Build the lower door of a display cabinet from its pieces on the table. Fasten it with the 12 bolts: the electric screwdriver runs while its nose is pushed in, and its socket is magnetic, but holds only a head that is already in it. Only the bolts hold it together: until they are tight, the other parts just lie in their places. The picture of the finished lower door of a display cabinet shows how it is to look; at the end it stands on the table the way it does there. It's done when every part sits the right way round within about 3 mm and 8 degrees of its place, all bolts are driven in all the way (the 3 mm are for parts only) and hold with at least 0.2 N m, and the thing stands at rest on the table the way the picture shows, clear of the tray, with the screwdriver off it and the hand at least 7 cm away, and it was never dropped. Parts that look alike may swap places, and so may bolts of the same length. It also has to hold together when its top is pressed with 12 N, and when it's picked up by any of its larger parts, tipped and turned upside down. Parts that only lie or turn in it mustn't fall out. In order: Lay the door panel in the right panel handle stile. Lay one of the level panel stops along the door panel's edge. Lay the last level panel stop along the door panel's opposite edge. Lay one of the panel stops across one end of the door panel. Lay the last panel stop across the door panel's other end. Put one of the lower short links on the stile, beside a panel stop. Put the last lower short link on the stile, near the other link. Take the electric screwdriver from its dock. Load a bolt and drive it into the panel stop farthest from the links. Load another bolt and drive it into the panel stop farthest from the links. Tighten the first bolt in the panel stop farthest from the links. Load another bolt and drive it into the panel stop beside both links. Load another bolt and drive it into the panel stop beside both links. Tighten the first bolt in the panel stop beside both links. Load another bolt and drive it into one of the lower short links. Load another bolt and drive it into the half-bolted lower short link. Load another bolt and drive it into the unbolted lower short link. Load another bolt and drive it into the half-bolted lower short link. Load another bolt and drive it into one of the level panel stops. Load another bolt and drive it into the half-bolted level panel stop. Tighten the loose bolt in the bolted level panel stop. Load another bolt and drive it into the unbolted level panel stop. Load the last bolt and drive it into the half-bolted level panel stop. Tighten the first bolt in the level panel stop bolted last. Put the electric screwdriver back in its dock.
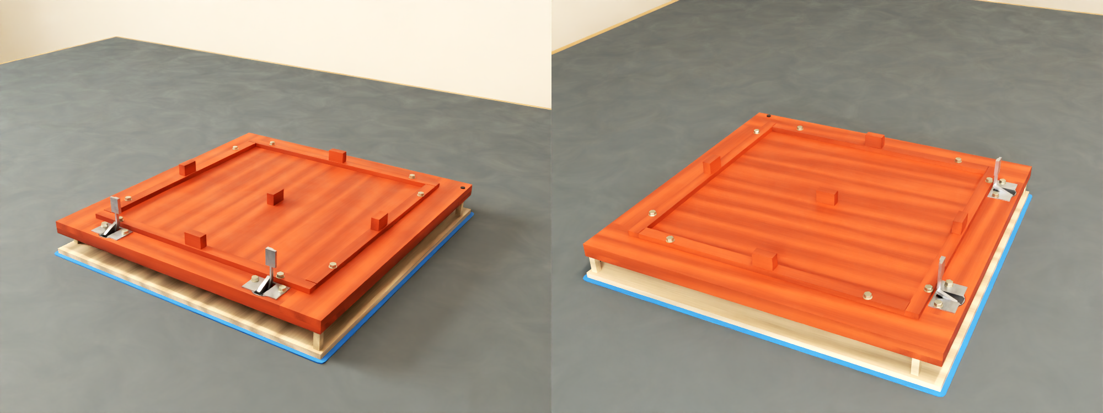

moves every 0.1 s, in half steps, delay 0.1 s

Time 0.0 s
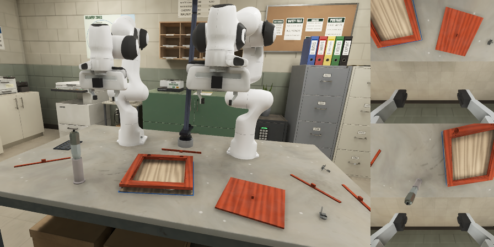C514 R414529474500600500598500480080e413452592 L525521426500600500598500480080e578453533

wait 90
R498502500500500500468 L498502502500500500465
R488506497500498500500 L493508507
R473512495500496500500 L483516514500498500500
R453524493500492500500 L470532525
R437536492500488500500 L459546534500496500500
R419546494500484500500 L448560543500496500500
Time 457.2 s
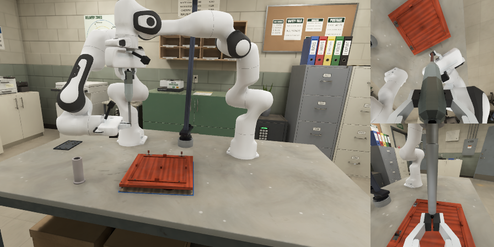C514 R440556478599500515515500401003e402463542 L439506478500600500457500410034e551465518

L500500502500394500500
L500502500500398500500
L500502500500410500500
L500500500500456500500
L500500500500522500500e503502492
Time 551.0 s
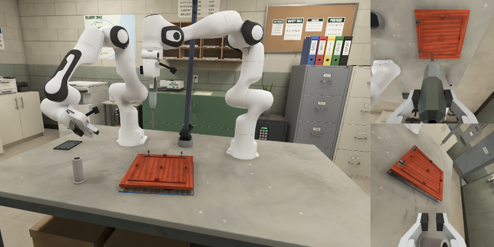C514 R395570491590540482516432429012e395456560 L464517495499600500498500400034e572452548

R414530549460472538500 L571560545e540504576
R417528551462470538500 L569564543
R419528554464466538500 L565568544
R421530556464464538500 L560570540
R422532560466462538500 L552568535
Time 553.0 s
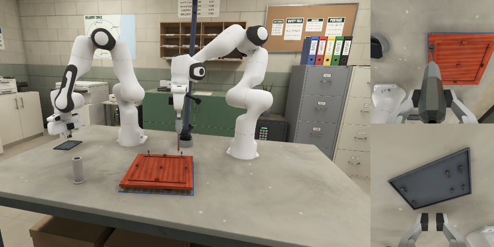C514 R321603562511599497540498592012e380458567 L492552514500600500498500400034e586454571

R482520542504476516500
R490512525503486510500
hold
hold
R500500500500500500500
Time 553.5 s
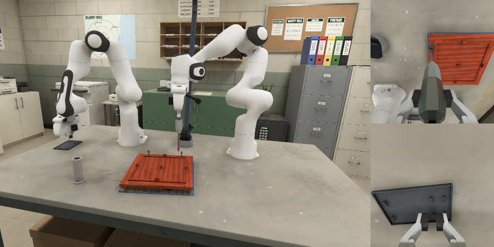C514 R317608572500600500520501598012e373461567 L492552514500600500498500400034e586454571

hold
hold
hold
hold
hold
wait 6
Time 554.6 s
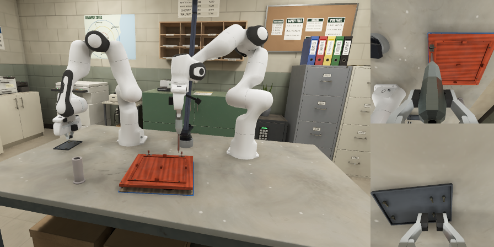C514 R317608572500600500520501598012e373461567 L492552514500600500498500400034e586454571

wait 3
L502502498
L502508498
L504516500
L504518500
L502518500
L502514500
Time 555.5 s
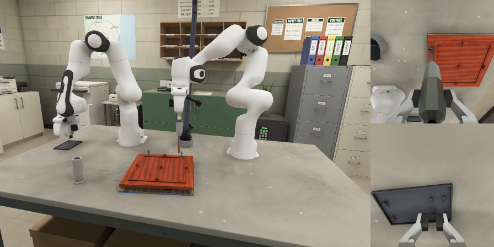C514 R317608572500600500520501598012e373461567 L492555513500600500498500400034e585454570

L502512500
L500508500
L500504500
L500500500
hold
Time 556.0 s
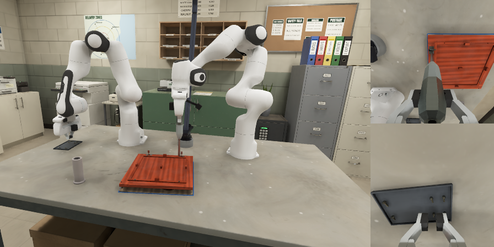C514 R317608572500600500520501598012e373461567 L493558513500600500498500400034e584454568

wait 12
L500500500
L500502500
L500504500
L500504500
L500506500
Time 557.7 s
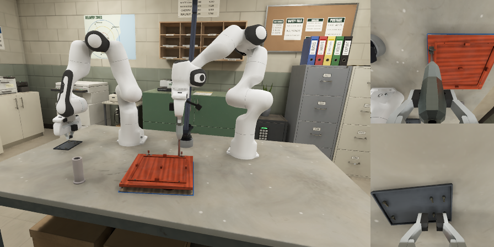C514 R317608572500600500520501598012e373461567 L493559513499600500498500400034e583454568

L502510500
L502510500
hold
L500508502
hold
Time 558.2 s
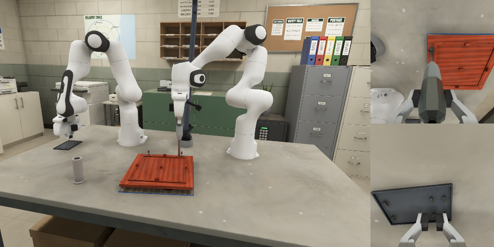C514 R317608572500600500520501598012e373461567 L493560513500600500498500400034e583453567

hold
hold
hold
L502506500
hold
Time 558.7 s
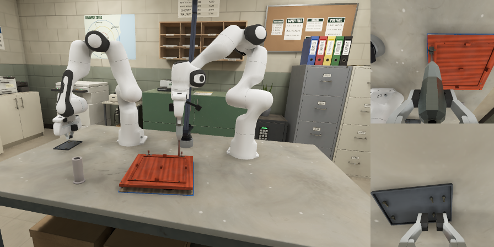C514 R317608572500600500520501598012e373461567 L492560513500600500498500400034e583453567

hold
hold
hold
hold
hold
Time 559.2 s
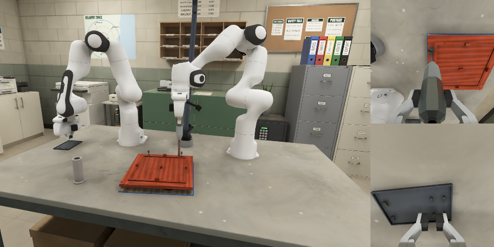C514 R317608572500600500520501598012e373461567 L493560513500600500498500400034e583453567

hold
hold
hold
hold
hold
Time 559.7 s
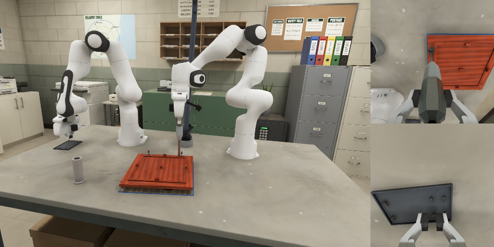C514 R317608572500600500520501598012e373461567 L493560513500600500498500400034e583453567

hold
hold
hold
hold
hold
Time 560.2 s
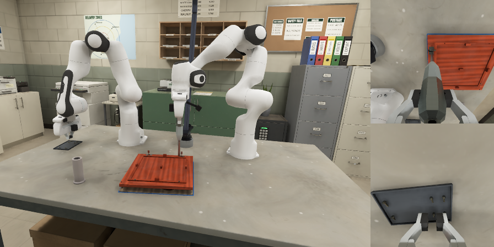C514 R317608572500600500520501598012e373461567 L493560513500600500498500400034e583453567

hold
hold
hold
hold
hold
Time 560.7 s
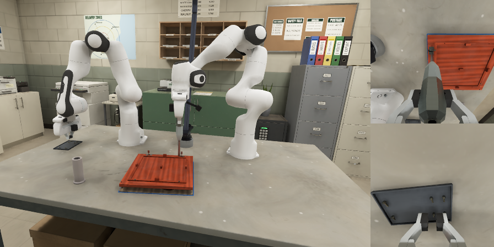C514 R317608572500600500520501598012e373461567 L493560513500600500498500400034e583453567

hold
hold
hold
hold
hold
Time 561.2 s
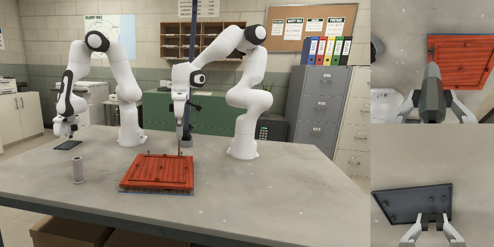C514 R317608572500600500520501598012e373461567 L493560513500600500498500400034e583453567

hold
hold
hold
hold
hold
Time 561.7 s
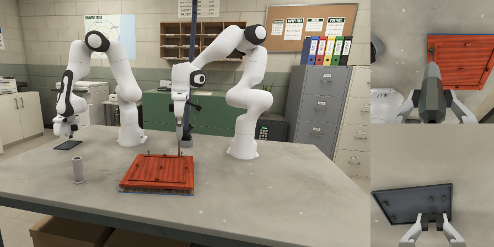C514 R317608572500600500520501598012e373461567 L493560513500600500498500400034e583453567

hold
hold
hold
hold
hold
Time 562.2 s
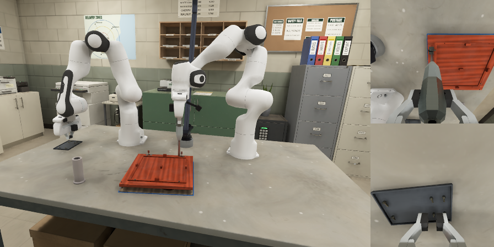C514 R317608572500600500520501598012e373461567 L493560513500600500498500400034e583453567

hold
hold
hold
hold
hold
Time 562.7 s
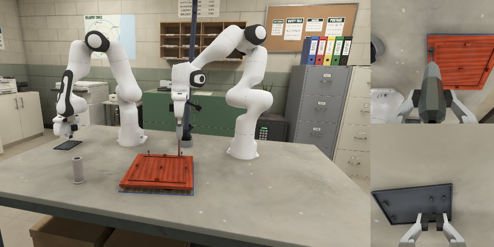C514 R317608572500600500520501598012e373461567 L493560513500600500498500400034e583453567

hold
hold
hold
hold
hold
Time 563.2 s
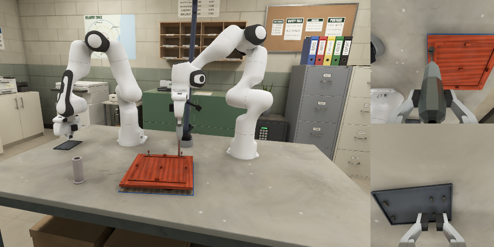C514 R317608572500600500520501598012e373461567 L493560513500600500498500400034e583453567

hold
R500504500500498500500 L500506500
R500512500500494500500 L500508500
R500520500500490500500e481514488 L500508500
R500526500500488500500
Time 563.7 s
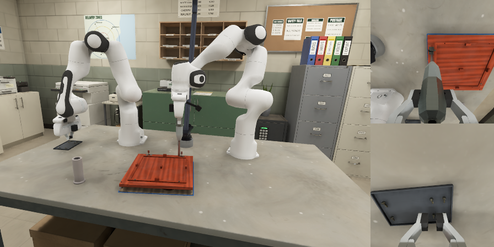C514 R317609572500600500518501598012e372462567 L492561513500600500498500400034e583453567

R502528500500490500500e470518503 L502508502
R502524502500494500500
R500516500
Re489504509 L500506500
R500504500
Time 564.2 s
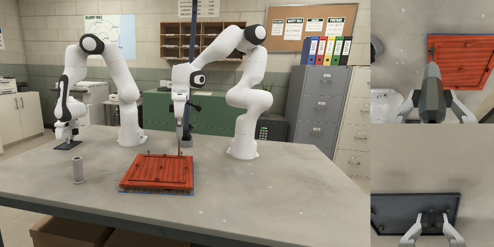C514 R317615572500600499510501599012e366466566 L493561513500600500498500400034e583453567

L502508500
hold
hold
hold
L500508502
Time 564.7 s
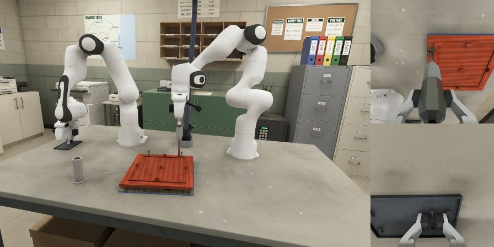C514 R317615572500600499511501599012e365466567 L493561513500600500498500400034e582453566

hold
hold
hold
L502508500
hold
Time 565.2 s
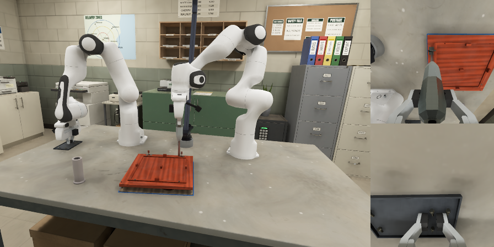C514 R317615572500600499511501599012e365466567 L492561513500600500498500400034e582453566

hold
hold
hold
hold
hold
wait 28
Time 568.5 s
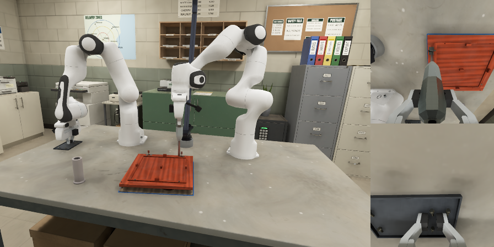C514 R317615572500600499511501599012e365466567 L492561513500600500498500400034e582453566

hold
hold
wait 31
R500500500500500500488 L500506502
L500502502
R500498500 L500492502
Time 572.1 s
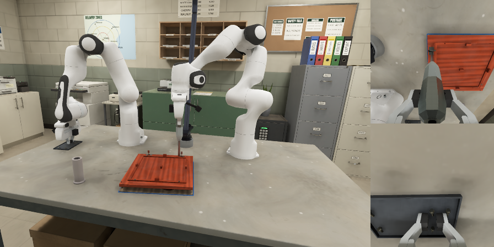C514 R317615572500600499511501599012e365466567 L492561513500600500498500400034e582453566

R500494500 L502480500
R504484498500502498500e517488506 L500468500
R509474493502506496500 L496454496
R519464484503514494500 L487442491
R535458470505526487500 L476436484e499502508
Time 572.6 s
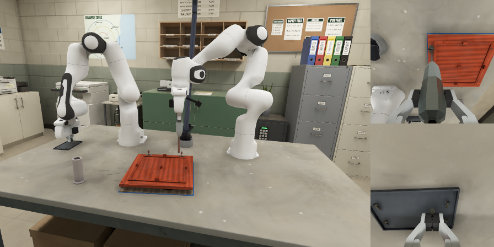C514 R318611571502600500514500599001e369464568 L492554513500600500498500400034e585454569

R550456457506536479500 L461428474
R565458447510544475500 L448424465
R573462443513550473500 L440424458
R576464438515552472500 L431428455
R578464436517552470500 L427430453
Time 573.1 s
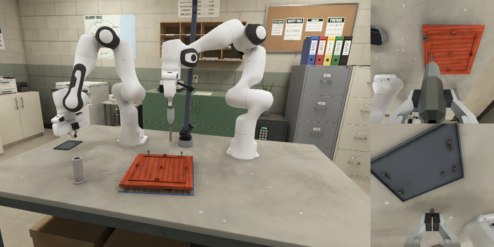C514 R334601558521598504550485586002e385456571 L480535505500600500498500400034e581453565

R580466434519552470500 L425434451
R580468432523550472500 L425438449
R579470430527550471500 L422442447
R580472432529548471500 L418442448
R580472432531546473500 L416446448
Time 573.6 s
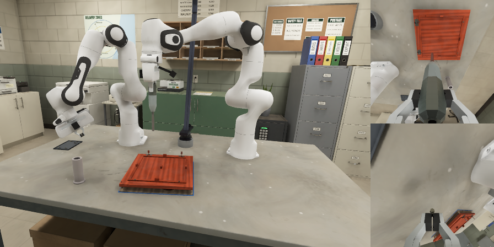C514 R355592541547588509575455547002e393453575 L460518491500600500498500400034e569453544

R582474432533546473500 L419452450
R581476430535544472500 L427460455
R582476432538542474500 L440468462
R582474432542540474500 L455478472
R582472432544538474500 L474488482
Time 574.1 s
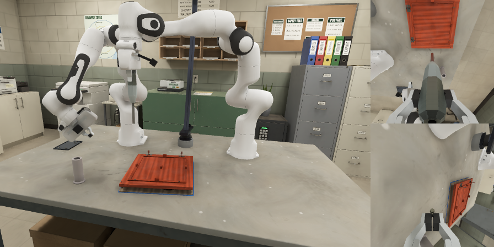C514 R376586523569571512572431496002e394454568 L441508479500600500498500400034e555462522

R581474430546536473500 L489494493
R581476430546534475500 L496496498
R584478431548530475500
R584476431552528475500
R584476431554526477500
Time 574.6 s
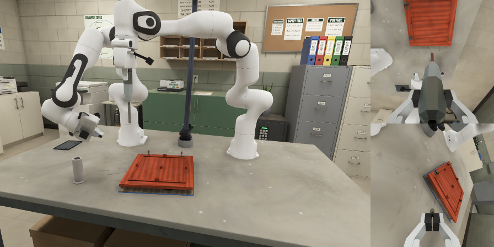C514 R398579506586548515548431445002e395457557 L439507478500600500498500400034e551465519

R582474432554524477500
R582472434554520477500
R582470434554518477500
R582468436556514476500
R581466442556512476500
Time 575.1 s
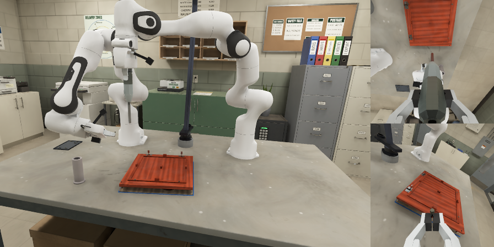C514 R420572489596522516524464410002e397462545 L439507478500600500498500400034e551465519

R577464450550510479500
R568464459540508482500
R555468470529504485500
R540474482519502490500
R523482492
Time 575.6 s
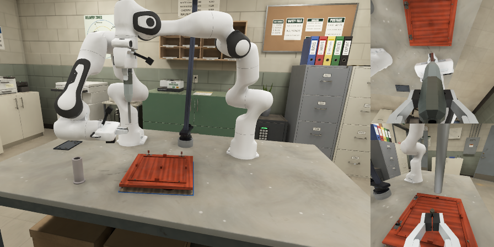C514 R437563478599501516516498401002e400465538 L439507478500600500498500400034e551465519

R512488497
hold
hold
hold
hold
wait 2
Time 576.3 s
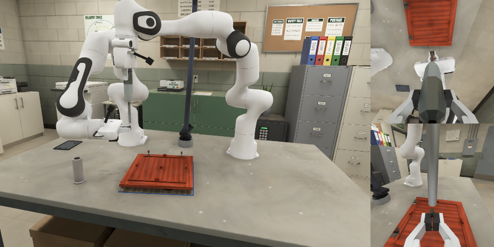C514 R440561478599500515515500401002e401465539 L439507478500600500498500400034e551465519

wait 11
R500496500500500500509
R500490500
R500486500
R500486500500500500509
R500488500
R500492500
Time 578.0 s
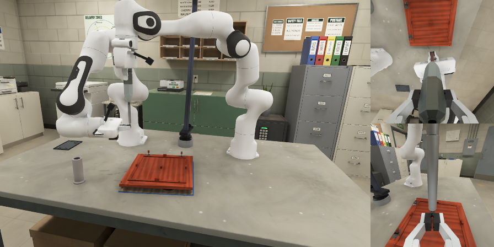C514 R440558478599500515515500401002e401464541 L439507478500600500498500400034e551465519

R500494500
R500494500
R500494500500500500509
hold
R502496500
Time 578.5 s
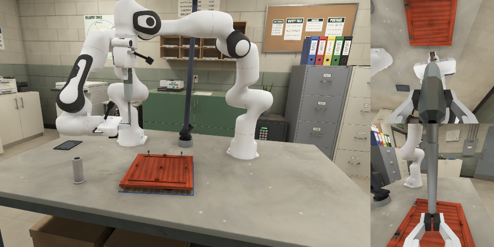C514 R440557478599500515515500401003e401463542 L439507478500600500498500400034e551465519

hold
hold
hold
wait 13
L500500500500516500500
L500500500500542500500
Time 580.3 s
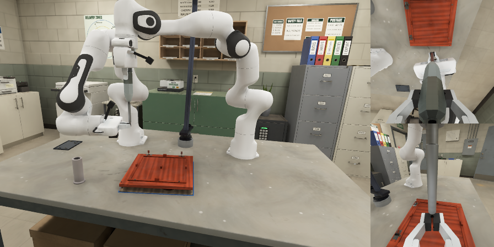C514 R440557478599500515515500401003e401463542 L439506478500600500497500400034e551465519

L500502502500562502500
L500502500500574502500
L500500500500542500500
L500500500500474500500
R500498500 L500500500500418502500
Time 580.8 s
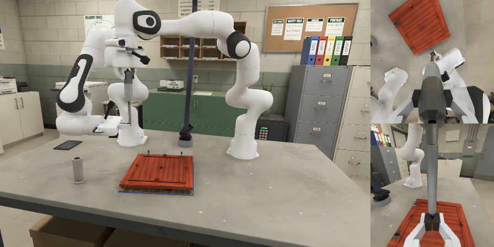C514 R440556478599500515515500401002e401463542 L439506478500600500456500410034e551465518

L500502500500396500500
L498502500500398500500
L500500500500406500500
L500500500
L500498500500516500500
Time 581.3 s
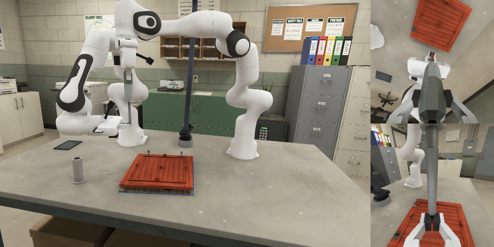C514 R440556478599500515515500401003e401463542 L439507478500600500541500409034e551464520

L500498500500560500500
L500498500500568500500
L500500500500550500500
L500500500500524500500
hold
